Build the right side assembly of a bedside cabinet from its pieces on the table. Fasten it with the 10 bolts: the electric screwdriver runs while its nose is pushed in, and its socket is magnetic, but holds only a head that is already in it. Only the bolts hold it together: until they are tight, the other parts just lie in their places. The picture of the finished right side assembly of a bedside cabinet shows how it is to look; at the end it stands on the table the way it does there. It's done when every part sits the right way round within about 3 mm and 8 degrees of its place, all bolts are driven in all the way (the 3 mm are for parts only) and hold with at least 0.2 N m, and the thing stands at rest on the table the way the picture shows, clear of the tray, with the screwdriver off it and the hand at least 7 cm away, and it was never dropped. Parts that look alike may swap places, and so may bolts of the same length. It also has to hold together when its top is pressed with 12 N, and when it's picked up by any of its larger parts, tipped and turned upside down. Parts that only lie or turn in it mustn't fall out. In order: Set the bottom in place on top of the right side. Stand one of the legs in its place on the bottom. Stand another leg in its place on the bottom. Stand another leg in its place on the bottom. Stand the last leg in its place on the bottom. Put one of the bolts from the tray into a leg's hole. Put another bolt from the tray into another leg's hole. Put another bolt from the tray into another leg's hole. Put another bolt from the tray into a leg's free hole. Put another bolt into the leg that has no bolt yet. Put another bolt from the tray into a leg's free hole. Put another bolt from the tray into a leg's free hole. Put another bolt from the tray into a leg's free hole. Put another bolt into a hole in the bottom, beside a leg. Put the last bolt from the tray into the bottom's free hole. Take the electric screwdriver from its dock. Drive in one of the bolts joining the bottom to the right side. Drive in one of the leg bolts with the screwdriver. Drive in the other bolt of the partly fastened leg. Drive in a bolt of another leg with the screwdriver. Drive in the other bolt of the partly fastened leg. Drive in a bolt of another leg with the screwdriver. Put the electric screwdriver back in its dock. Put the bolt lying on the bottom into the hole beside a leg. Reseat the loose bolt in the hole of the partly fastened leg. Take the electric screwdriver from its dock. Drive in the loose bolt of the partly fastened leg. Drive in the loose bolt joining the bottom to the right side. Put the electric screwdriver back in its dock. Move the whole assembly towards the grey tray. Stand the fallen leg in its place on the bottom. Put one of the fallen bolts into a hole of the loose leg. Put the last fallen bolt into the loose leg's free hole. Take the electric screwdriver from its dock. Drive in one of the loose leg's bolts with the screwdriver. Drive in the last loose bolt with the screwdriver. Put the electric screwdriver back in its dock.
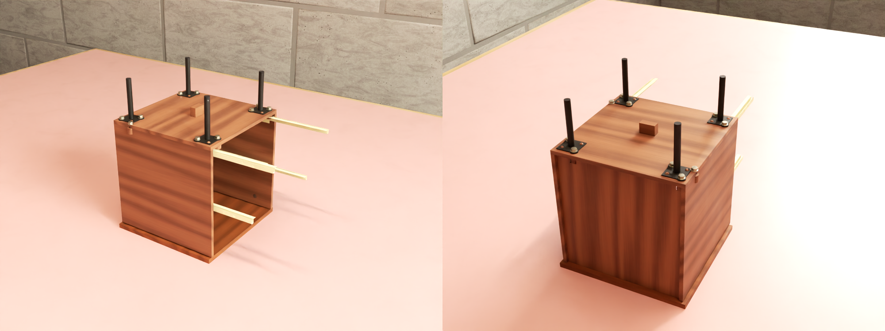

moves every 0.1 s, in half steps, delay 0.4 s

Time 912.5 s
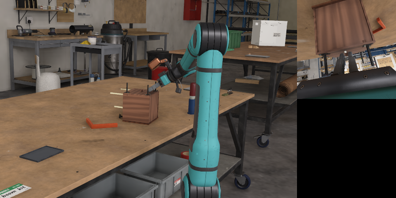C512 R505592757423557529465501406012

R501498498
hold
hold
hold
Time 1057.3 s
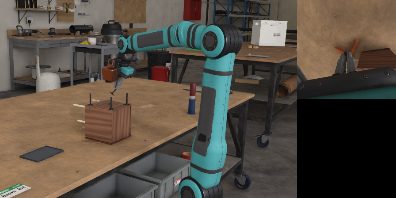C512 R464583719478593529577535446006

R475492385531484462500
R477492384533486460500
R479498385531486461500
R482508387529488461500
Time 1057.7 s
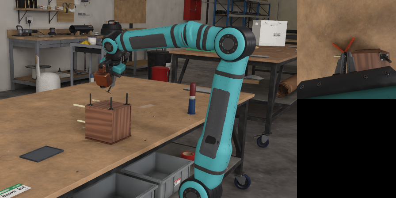C512 R459577700492587548588528463006

R484524405523490469500
R491542436515496479500
R497544468506498490500
R501530489
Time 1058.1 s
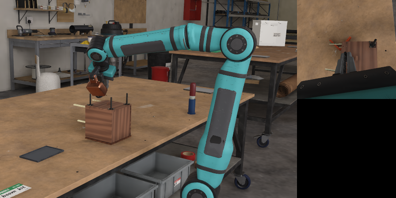C512 R455576680506576564596513475006

hold
R502502499
hold
hold
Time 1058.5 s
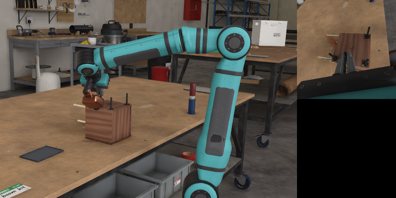C512 R452582667514567573598501480006

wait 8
R502498499502500499500
R502500499502502499500
R504504499
R504508499
R502508501500502500500
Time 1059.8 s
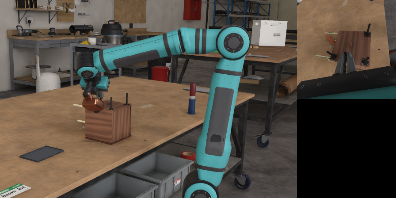C512 R452584666514568572598501481006

R500508500
R500508500
R502508499
R504508499
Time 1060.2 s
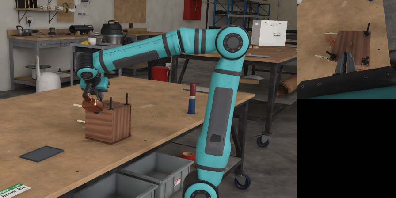C512 R452584666515567573598501480006

R502508499
R501508498
R502498499
hold
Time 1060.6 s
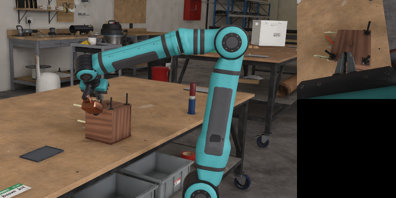C512 R452586666515567573598501479006

hold
hold
hold
hold
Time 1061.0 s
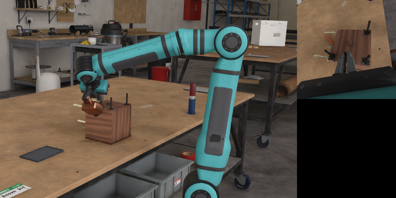C512 R452587666515566573598501479006

hold
R502498499500500500515
R502498499500500500512
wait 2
R502498499496500501500
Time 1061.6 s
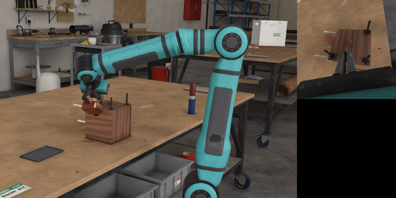C512 R452587666515567573598501479006

R502498499486500502500
R502498499471500506500
R502500501453500511500
R501498504440500514500
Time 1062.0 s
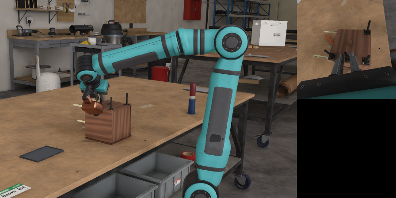C512 R452587666515567573598501479018

R501498504431500514500
R501494502429500515500
R502494499431500514500
R502492499437500513500
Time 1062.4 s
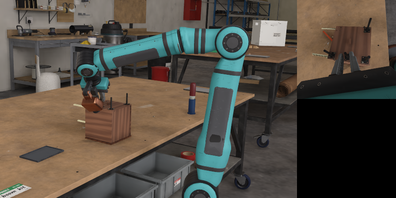C512 R452587666513577562598500479018

R502492499449500512500
R500494500463500508500
R502496499481500505500
R502496499492500502482
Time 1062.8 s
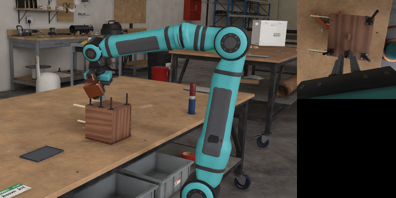C512 R452587667506596526598500479018

hold
hold
hold
hold
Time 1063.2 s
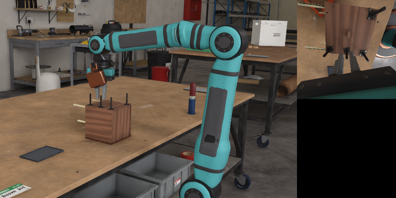C512 R452586667500600501598501479018

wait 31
R503490503
R504474515500504500500
R506458536500510500500
R507446564500516500500
R508450589500522500500
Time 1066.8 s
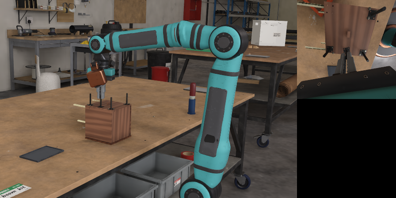C512 R452586667500600501598501479006

R511466601500524500500
R510492599502526499500
R508518591502524499500
R505534579502522499500
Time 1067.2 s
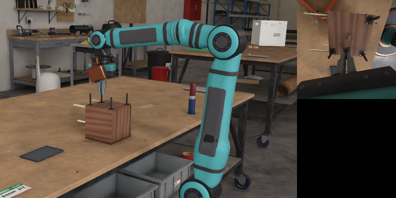C512 R453580672499600501597501474006

R503536565502516499500
R504526545502512499500
R504512524
hold
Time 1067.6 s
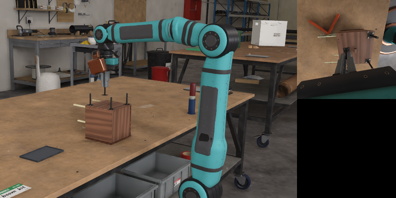C512 R454577689500600500592501460006

hold
hold
hold
hold
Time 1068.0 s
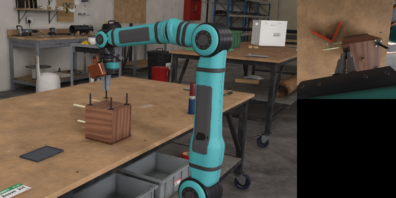C512 R455583699500600501588500453006

hold
hold
hold
hold
hold
hold
hold
R501498498
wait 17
R502502499
R502506499499500502500
R502508499
R502508499
R502506499
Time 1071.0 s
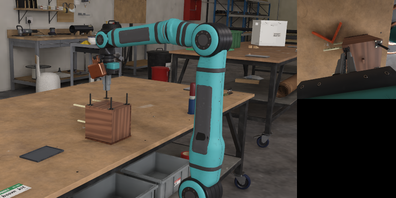C512 R455583699500600501588500453006

R502506499
R501508498
R501508498
R501508498
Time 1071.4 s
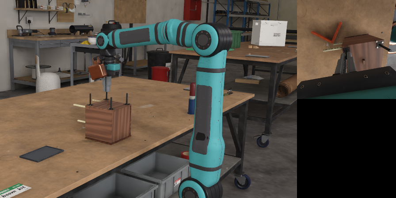C512 R455584699499600500588501453006

R501506498
R501498498
hold
hold
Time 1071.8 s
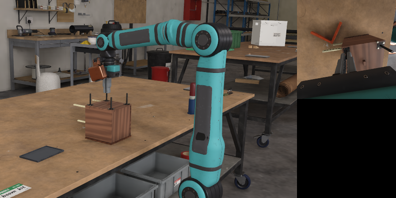C512 R455586699499600501588501453006

hold
hold
hold
R502498499500500500515
R501498498500500500512
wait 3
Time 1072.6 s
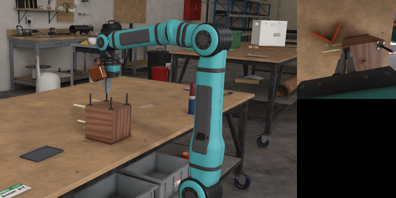C512 R455586699499600501588501453006

R500488500
R500472500
R500460500
R502456499
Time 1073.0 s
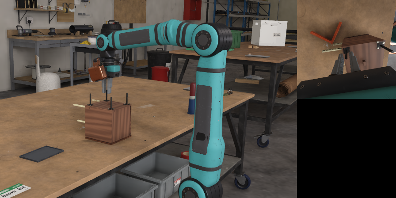C512 R455586699499600501588501453018

R502468499
R501482498
hold
hold
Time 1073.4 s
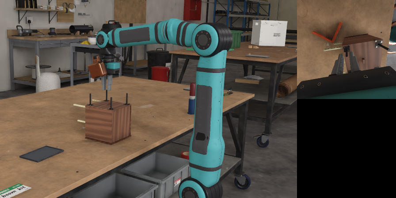C512 R455582699499600501588501453018

hold
hold
hold
hold
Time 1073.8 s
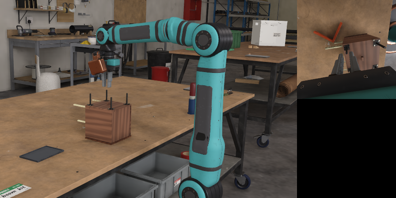C512 R455579699499600501588501453018

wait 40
R505500503500504500494
R512508515502516499500
R525518531504532499500
R538530548508552500500
R551536559510566499500
R558538567513572501500
R558534569513574501500
R556532570513574503500
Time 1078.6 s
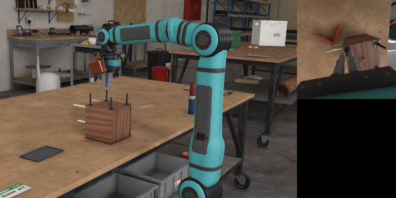C512 R457580701499600501584501446012

R554532568514576505500
R550532571514574505500
R549534572514574507500
R547534572514574507500
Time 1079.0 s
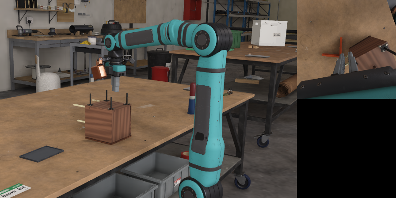C512 R465587712501600507556505417012

R549534567517574508500
R551532565517574510500
R550534563517574510500
R553536564516574512500
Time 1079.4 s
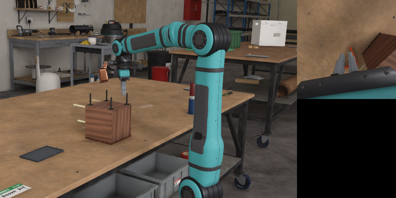C512 R474592724503599513514513402012

R551538565516572512500
R553536566516572514500
R550534569519572516500
R550532569519572516500
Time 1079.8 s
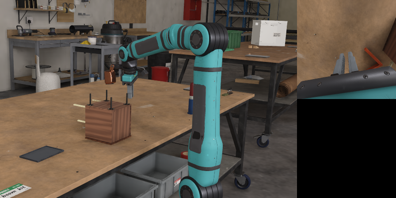C512 R483599736505598520470521407012

R550532569519572518500
R550532569517570518500
R552534569518570520500
R552534571518570522500
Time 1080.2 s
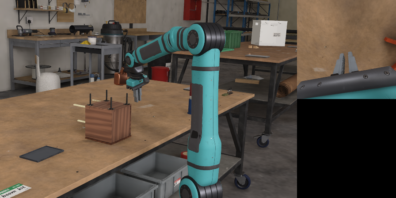C512 R492605748507596526432523431012

R553534573520570521500
R552534571521568523500
R546532564518564522500
R539526552515552519500
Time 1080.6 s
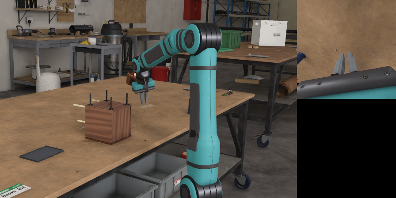C512 R500612760509594532407519468012

R527518538512538513500
hold
R506502507
hold
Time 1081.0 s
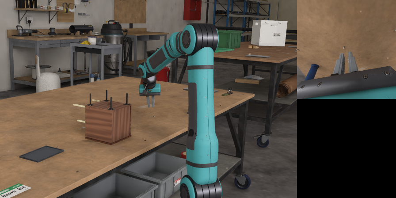C512 R509618772510592539401507510012

hold
hold
hold
hold
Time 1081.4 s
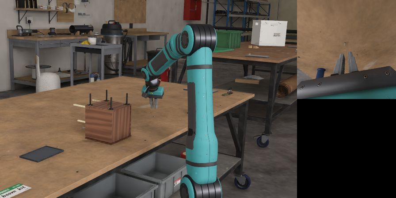C512 R513621777511590541404500526012

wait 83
R501502498507504496500
R501508498518510491500
R501518498533516485500
R500522500545520482500
R499526498553522481500
R499524498555520481500
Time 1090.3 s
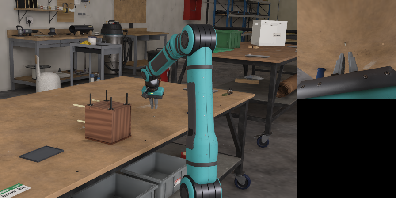C512 R513621777513589543404501527012

R497518497548516485500
R497512497538512488500
R499510496523508494500
R501512498
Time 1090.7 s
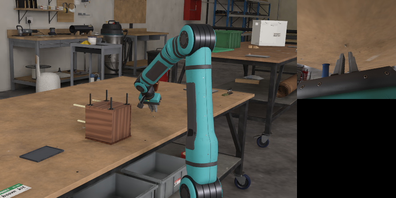C512 R513625777528574561408502539012

R503510497
R502506499
hold
hold
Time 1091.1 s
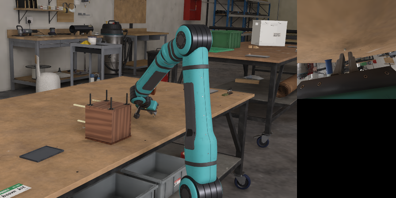C512 R512629777537558573411500546012

hold
hold
R501498498
R501500498
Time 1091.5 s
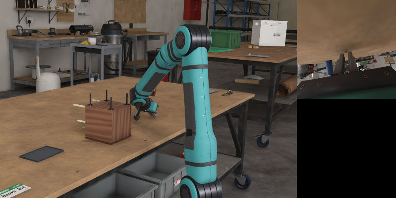C512 R513630777537557573411500546012

R501502498
R501504498
R501504498
R501504498
R499502498
R499504498
R499496498
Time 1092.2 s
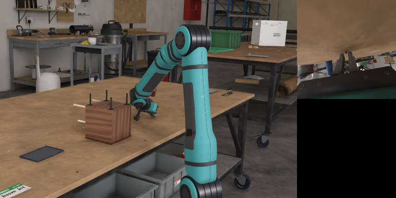C512 R513631777537558573411500546012

hold
hold
R501498498
hold
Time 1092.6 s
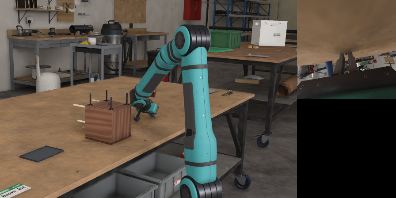C512 R513631777537557573411500546012

hold
hold
hold
hold
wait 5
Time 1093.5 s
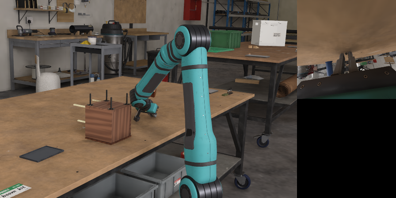C512 R513631777537558573411500546012

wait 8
R500498500
hold
R500500500
hold
R499500498
hold
hold
hold
R499500498500500500488
hold
hold
hold
hold
hold
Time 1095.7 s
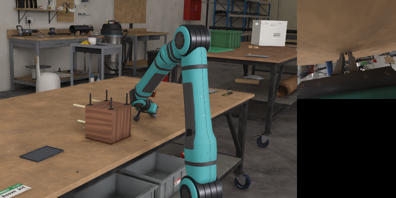C512 R513631777538557573411500546007

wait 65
R498498501
R497482497493498506500
R496460493482500511500
R487434468470500519500
R470420442461502523500
R448420417457502526500
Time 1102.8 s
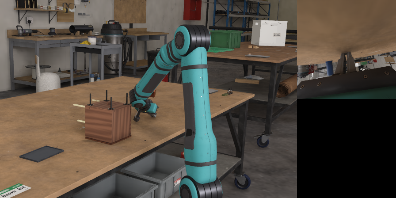C512 R513631777538557573411500546006

R436430403456502529500
R430440397456502529500
R429440393456504529500
R425438392455504527500
